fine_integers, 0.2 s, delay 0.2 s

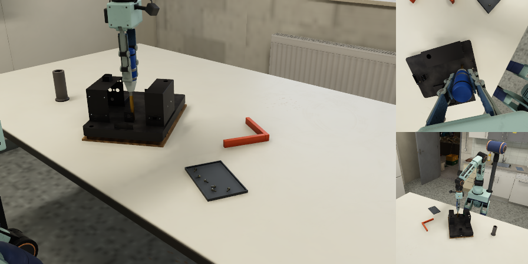R 464 -71 187, 1 0 -100, -84 -54 0, 36. Base. Camera -203 -953 514, 66 62 -42, 69 -73 0
46435,-7108,18683,-27588,14996,-78,3575,0,0,0

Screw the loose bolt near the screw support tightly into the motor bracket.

46391,-7072,18191,-27577,14991,-51,0,0,-19,0
